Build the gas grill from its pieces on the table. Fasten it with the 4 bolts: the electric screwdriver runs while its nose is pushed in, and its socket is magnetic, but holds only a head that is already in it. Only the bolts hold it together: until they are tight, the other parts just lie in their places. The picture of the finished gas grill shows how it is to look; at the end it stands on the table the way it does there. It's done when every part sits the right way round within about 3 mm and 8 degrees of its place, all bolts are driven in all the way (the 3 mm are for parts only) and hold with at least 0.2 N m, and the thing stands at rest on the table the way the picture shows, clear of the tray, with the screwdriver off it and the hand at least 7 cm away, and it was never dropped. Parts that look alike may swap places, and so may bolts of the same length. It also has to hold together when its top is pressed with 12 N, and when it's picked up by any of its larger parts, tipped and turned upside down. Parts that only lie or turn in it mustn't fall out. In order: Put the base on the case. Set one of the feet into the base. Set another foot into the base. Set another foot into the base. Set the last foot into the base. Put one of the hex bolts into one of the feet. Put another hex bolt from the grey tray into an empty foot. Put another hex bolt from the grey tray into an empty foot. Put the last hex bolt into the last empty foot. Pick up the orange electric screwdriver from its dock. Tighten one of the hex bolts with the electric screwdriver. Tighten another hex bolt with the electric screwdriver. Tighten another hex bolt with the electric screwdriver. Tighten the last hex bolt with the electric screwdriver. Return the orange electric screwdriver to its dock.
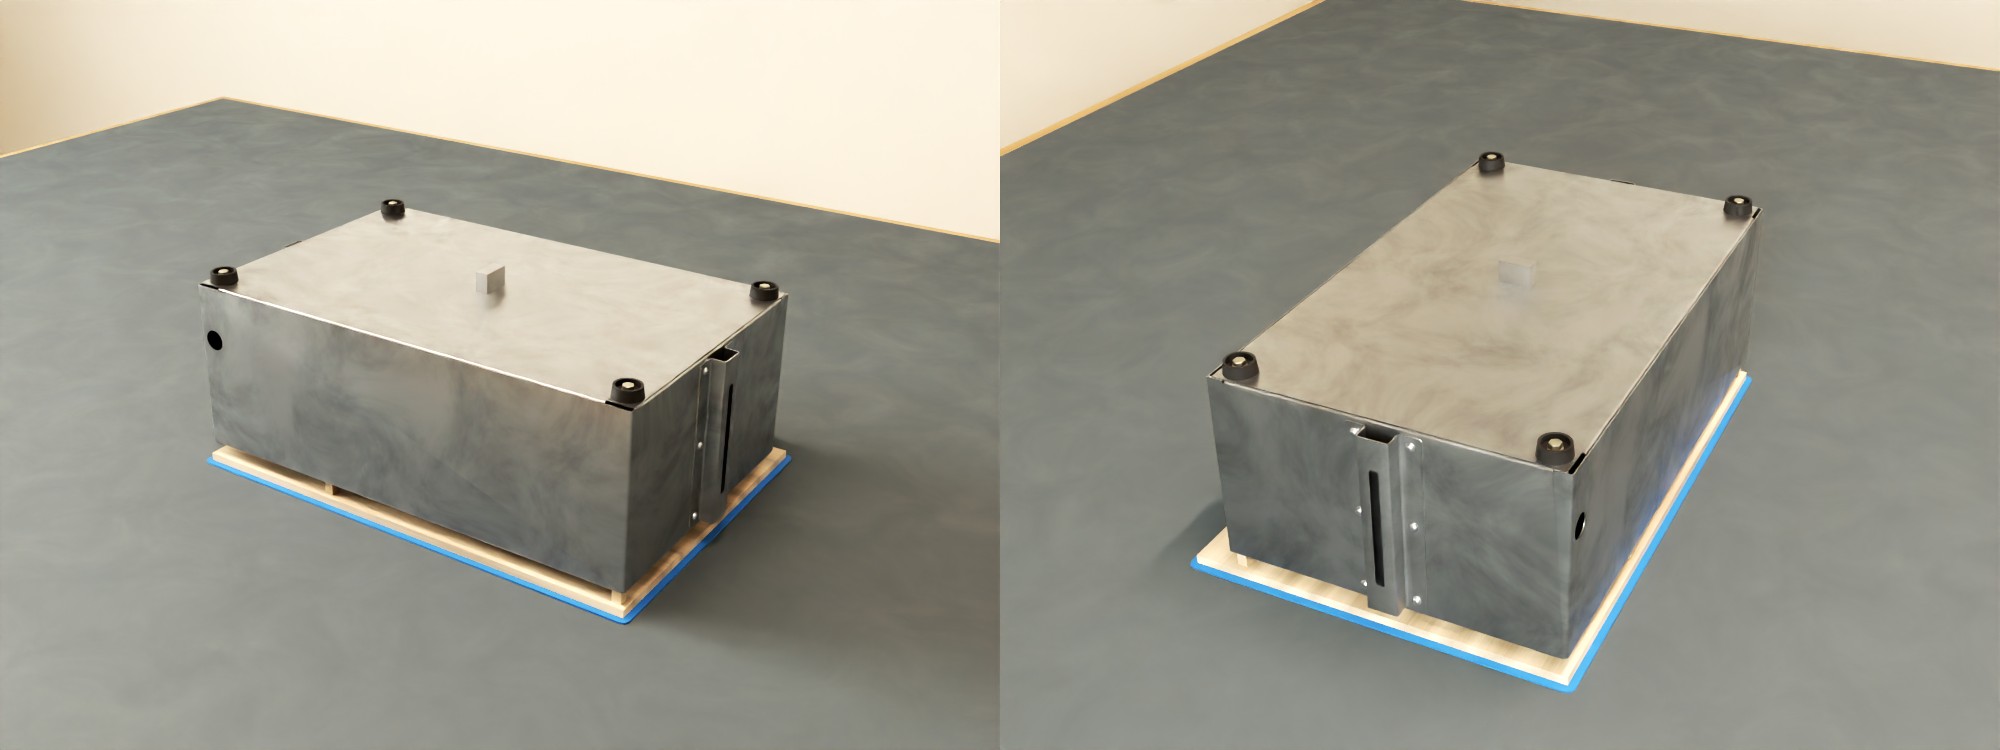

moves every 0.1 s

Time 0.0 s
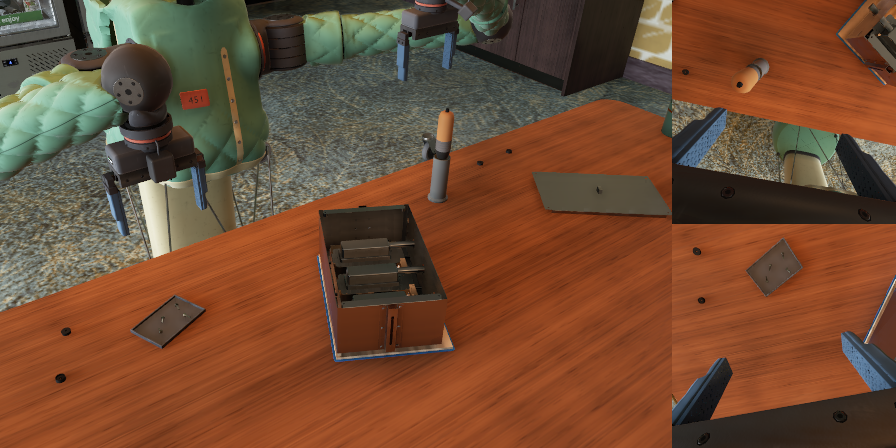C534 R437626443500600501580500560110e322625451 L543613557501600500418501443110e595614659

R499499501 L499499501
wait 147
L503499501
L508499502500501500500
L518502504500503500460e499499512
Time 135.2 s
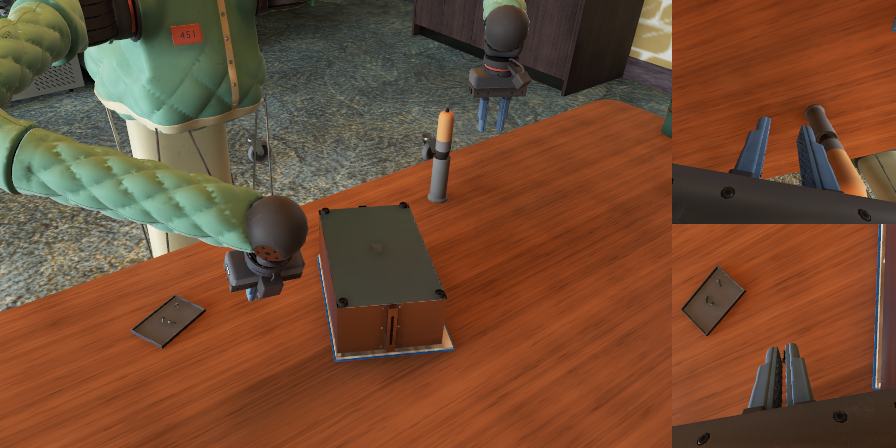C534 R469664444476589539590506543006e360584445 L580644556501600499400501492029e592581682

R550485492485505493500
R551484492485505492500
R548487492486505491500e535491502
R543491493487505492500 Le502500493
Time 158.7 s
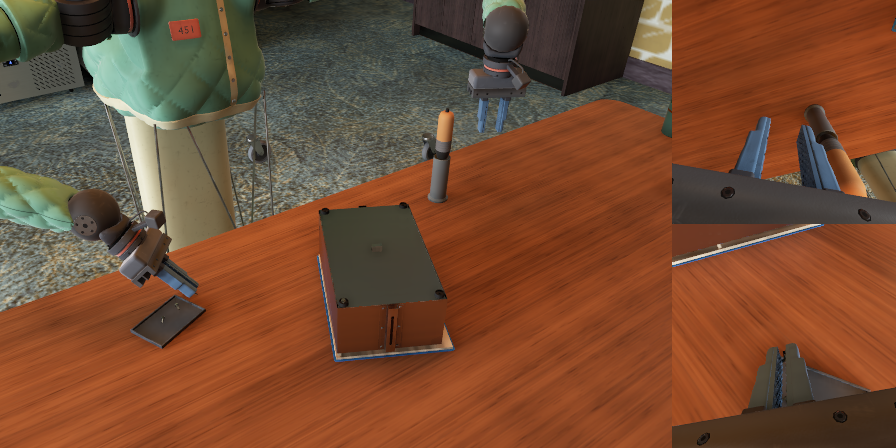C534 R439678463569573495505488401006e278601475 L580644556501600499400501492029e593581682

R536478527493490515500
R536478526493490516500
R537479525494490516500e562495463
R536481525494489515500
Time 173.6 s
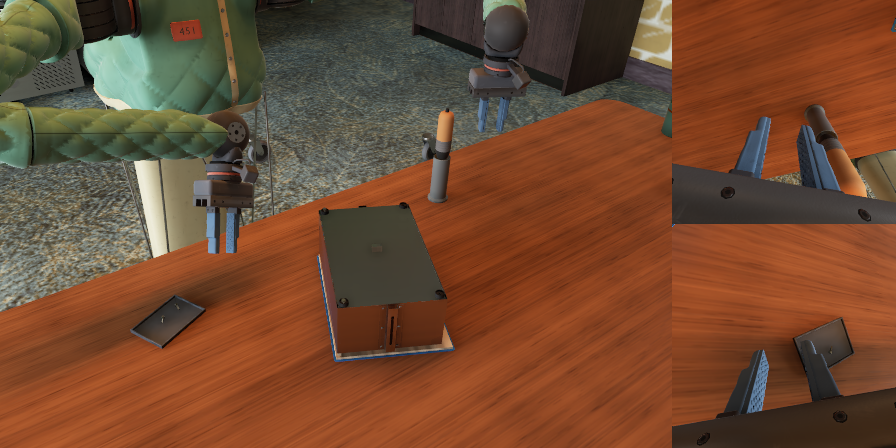C534 R445670474500582443441454434034e345588446 L580644556501600499400501492029e593581682

R461514482491522478500
R463512482491522478500e453521512
R464515482491522477500
R465516481491521476500
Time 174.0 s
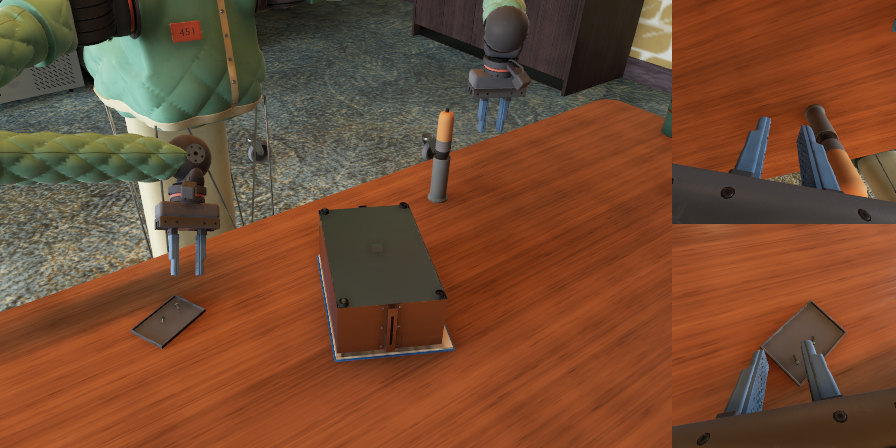C534 R431675468505575434414470460034e323598451 L580644556501600499400501492029e592582682

R472514485493516480500
R481510490496510486500
R490507494498506491500e489505505
R492507496498505493500
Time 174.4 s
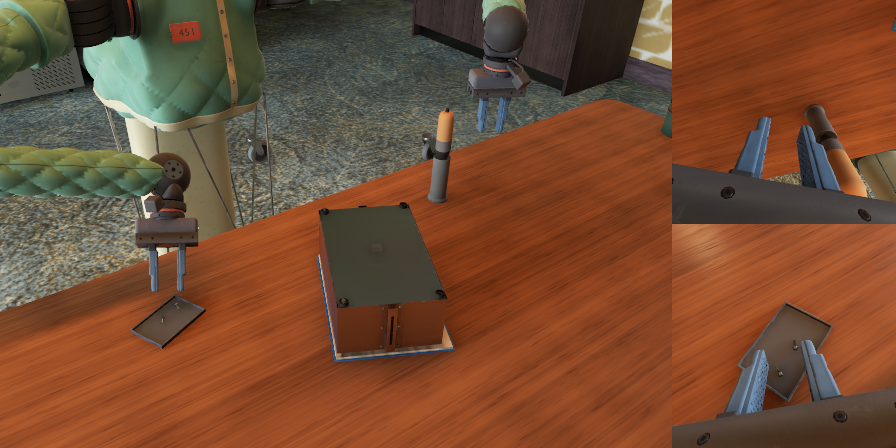C534 R421681462509568427403490479034e310604456 L580644556501600499400501492029e593582682

R493507497498504494500e504489497
R493506497498504494500e516469490
R494506497498504495500e527459486
R494506498499503496500 Le501501495
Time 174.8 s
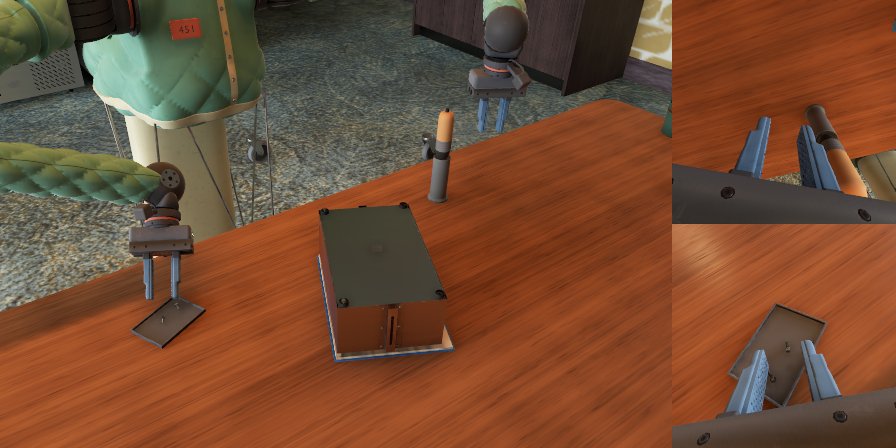C534 R419684461510565425401497484034e314594454 L580644556501600499400501492029e593581682

R495503499e521474491
hold
R500495499
hold
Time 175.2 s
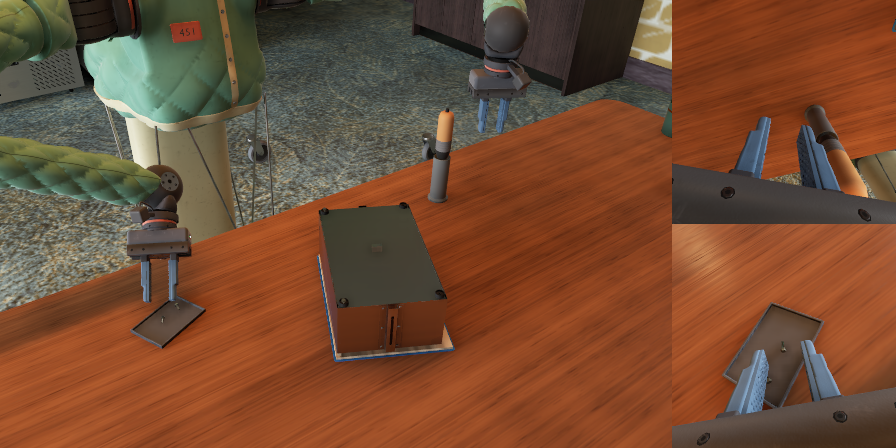C534 R418685461510565425401498485034e319587452 L580644556501600499400501492029e593582682

hold
hold
hold
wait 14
R499500499500500500492
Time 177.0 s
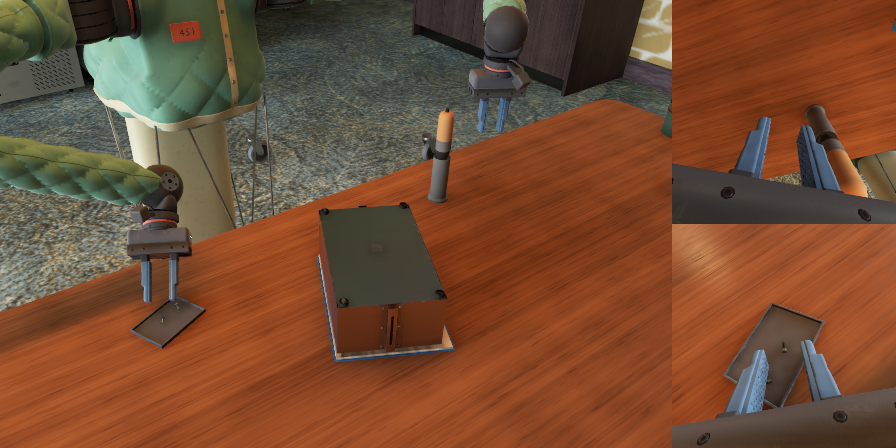C534 R418685461510565425401498485034e319587452 L580644556501600499400501492029e593582682

R500502495e509494497
R502506491500499500500e515487495
R503509491500499500492e522483493
R502511493500499500500e525484493 Le501502495
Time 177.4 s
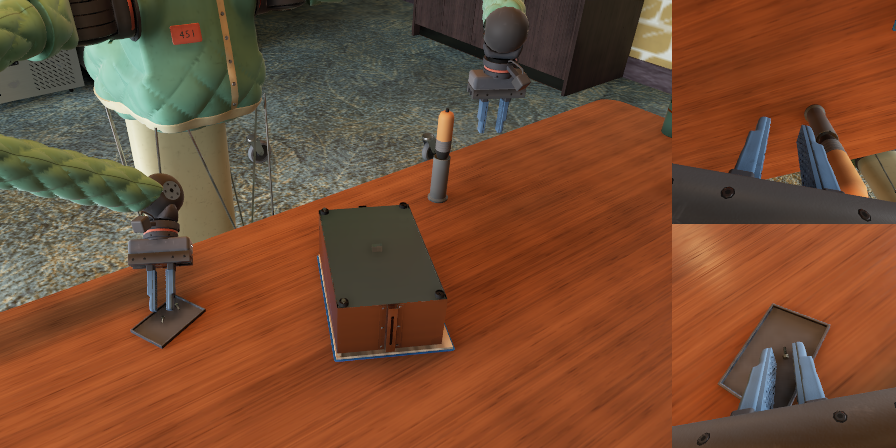C534 R419689457510565425401498484018e324583451 L580645556501600499400501492029e592583682

R501506495500499500493e523484494
R498505499e517490496 Le501498494
R498503500
R499501498
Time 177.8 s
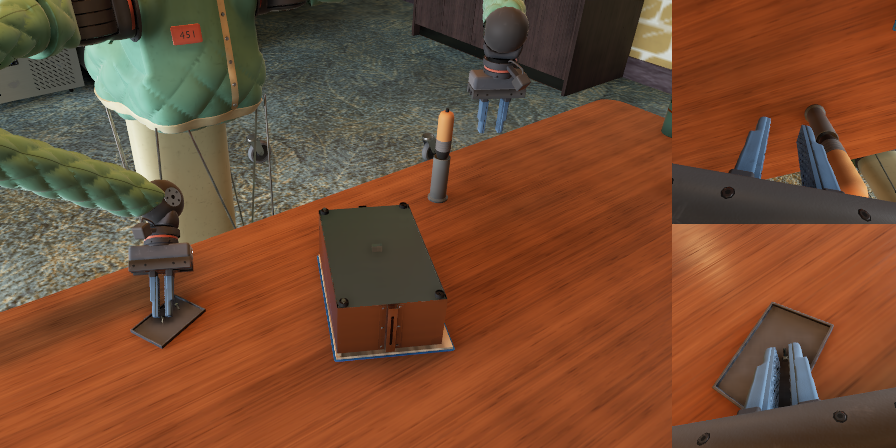C534 R419691456511565425401498484011e329579449 L580644556501600499400501492029e592582682

R500499496
R500500496
hold
hold
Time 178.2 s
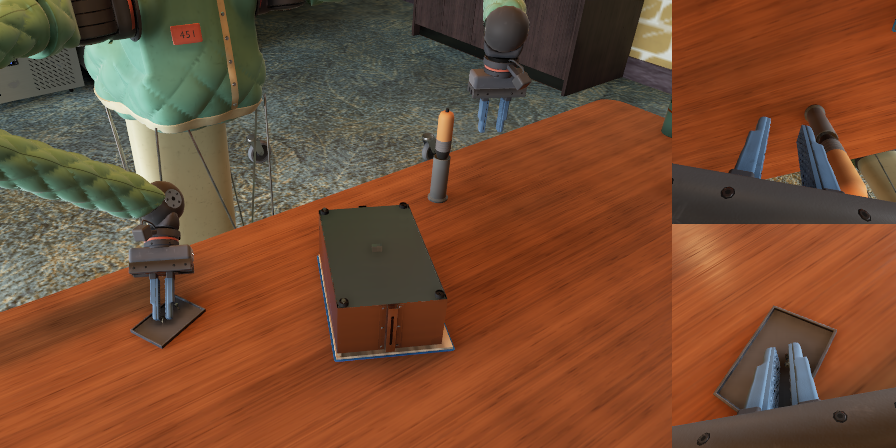C534 R420691455511565425401498484011e329578449 L580644556501600499400501492029e592582682

R498500501
R498500502e506500498
R498501502 Le501500494
Re508499498
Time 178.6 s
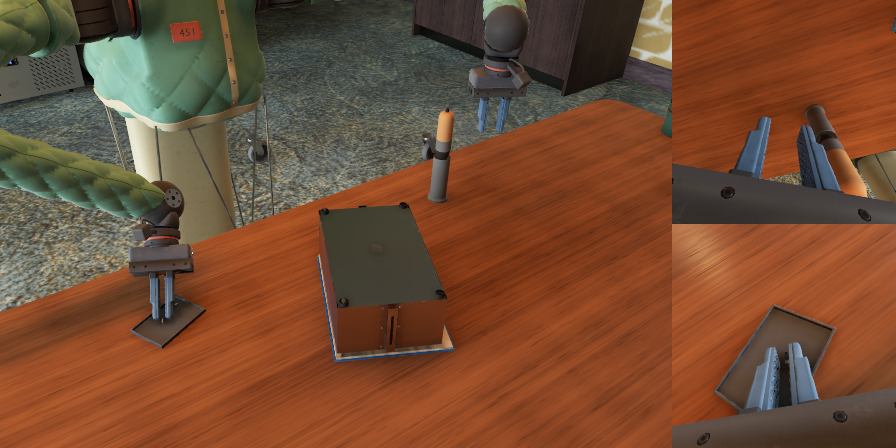C534 R419691455511565425401498484011e330578449 L580645556501600499400501492029e592581682

Le501505495
R499502499e508498498
Le501505495
Re506499498
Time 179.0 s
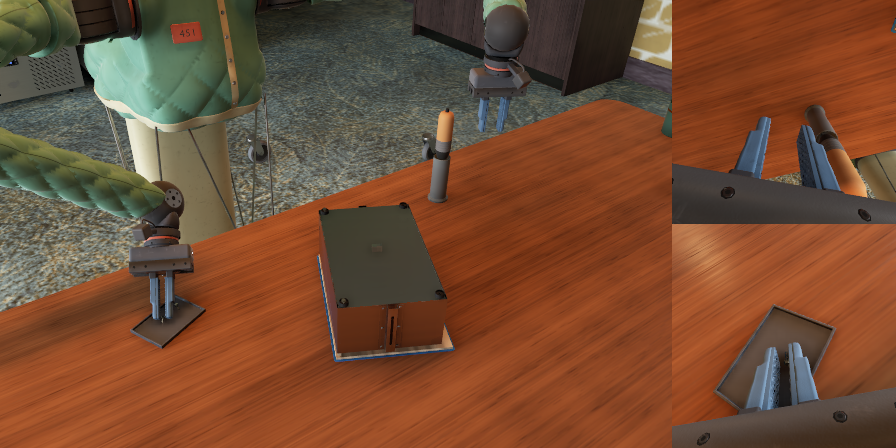C534 R419691456511565425401498484011e330578449 L580645556501600499400501492029e592581682

Le501506495
Re507498498
Le501505495
Re506499498
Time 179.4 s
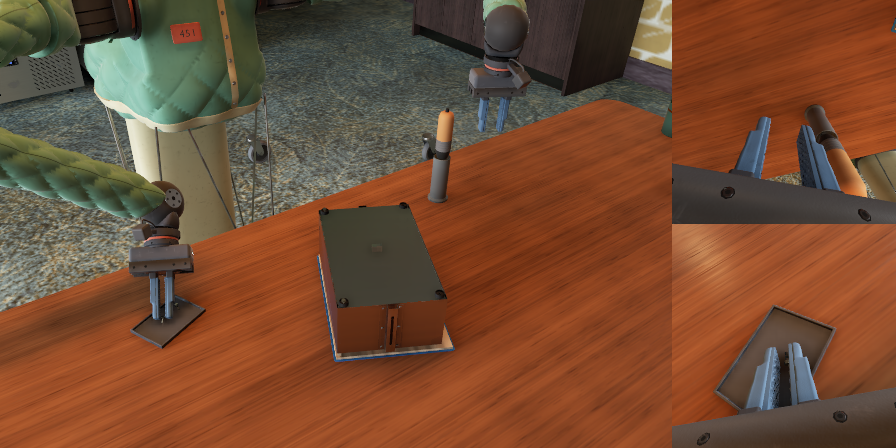C534 R420691455511564424401498484011e330578449 L580644556501600499400501492029e592581682

Le501505495
Re506499498
Le501506496
R499502499501500500500e506498498
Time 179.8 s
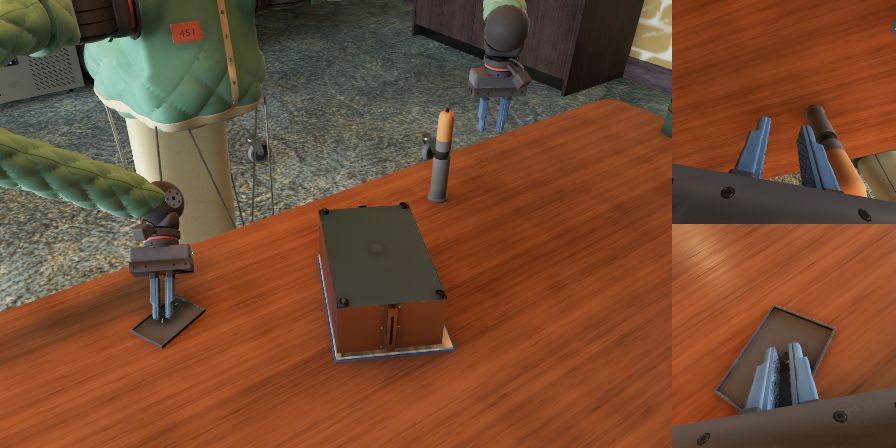C534 R420691455511564424401498484011e330578449 L580645556501600499400501492029e593581682

Le501505496
Re506498498
Le501505496
Re506499498
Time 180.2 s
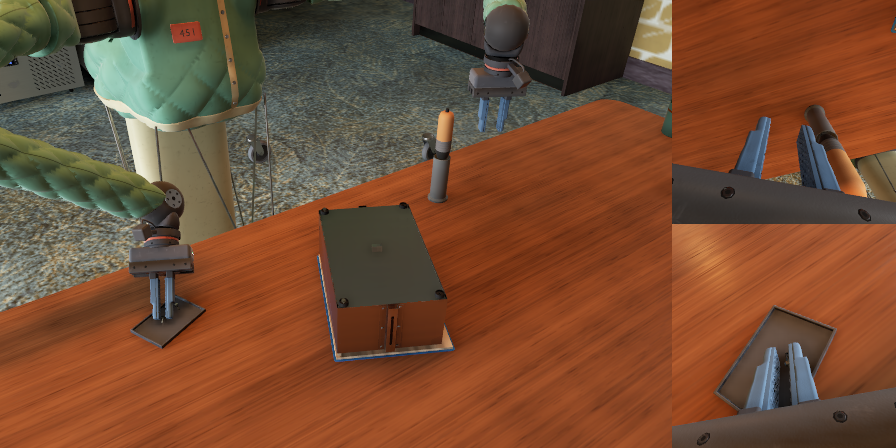C534 R420691455511565424401498484011e330578449 L581644556501600498400501492029e593580682

Le501506496
Re505499499
hold
hold
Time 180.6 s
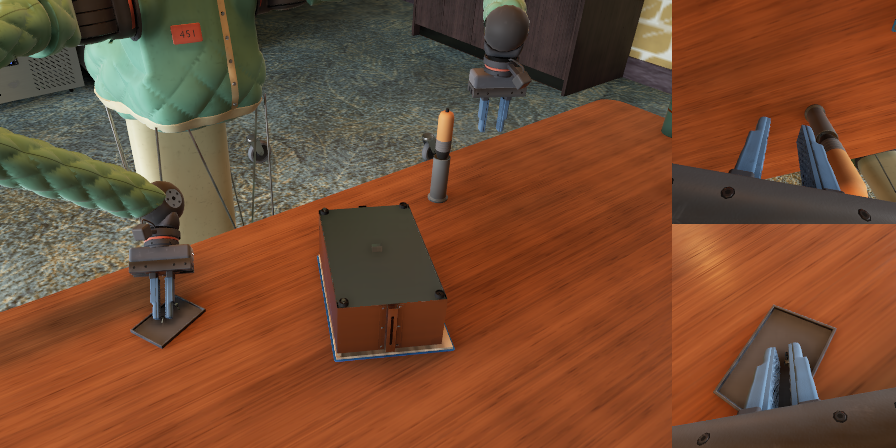C534 R420691455511565424401498484011e331578449 L580644556501600499400501492029e592581682

hold
R498502501
Re497507500
R497502501
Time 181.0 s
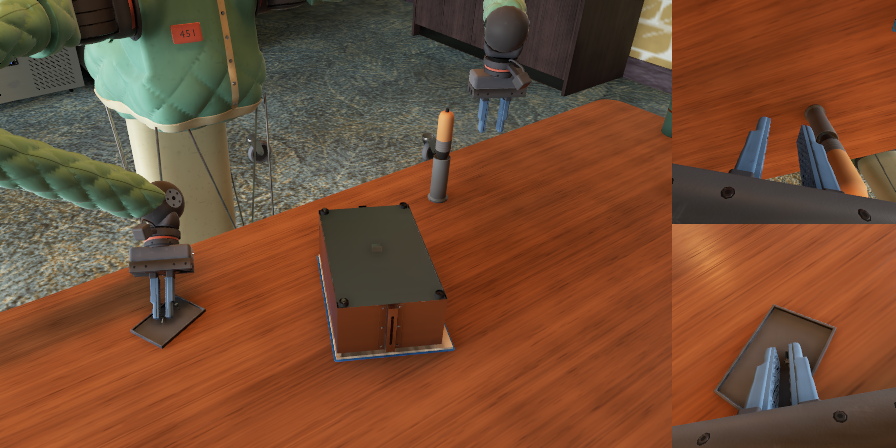C534 R419691456511564424401498484011e330579449 L580644556501600499400501492029e592581682

R497502501
hold
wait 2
R498502500501500500496
hold
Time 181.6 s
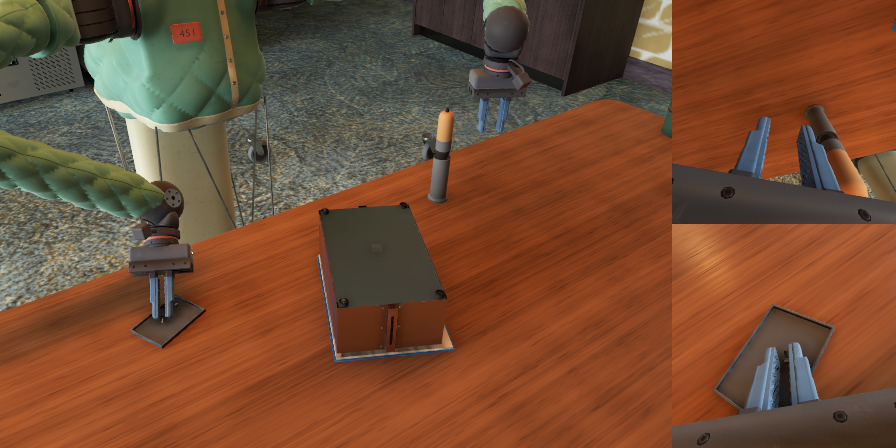C534 R419691456511564424401498484011e329579449 L580644556501600499400501492029e593581682

R498502500501500500496
R499502500501500500497
hold
hold
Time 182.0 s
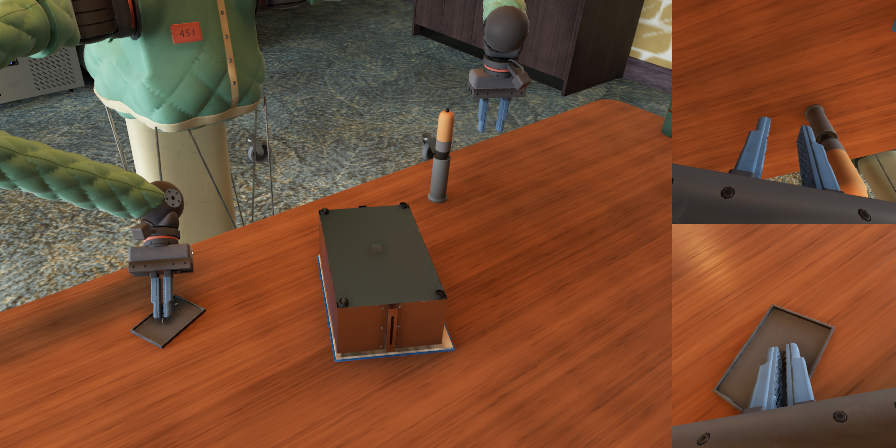C534 R419691456511564424401498484006e329580449 L580644556501600499400501492029e593581682

hold
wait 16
R498500500e497503501
R499497500502500501500e492506502
R501488502502498503500e488504503
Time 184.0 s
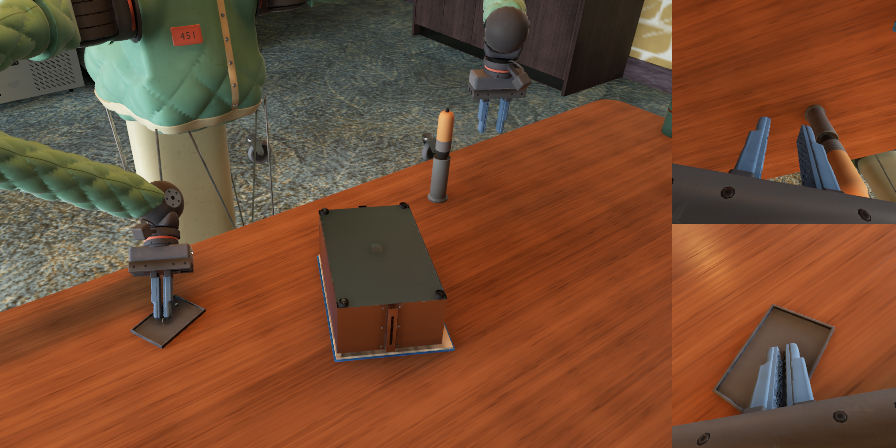C534 R419691456511565425401498484006e327581450 L581645556501600499400501492029e592582682

R505477504503495506500e488499503
R513468508504491510500e490499503 Le501499495
R521464511505488514500e496503501
R529466514506485517500e511502497
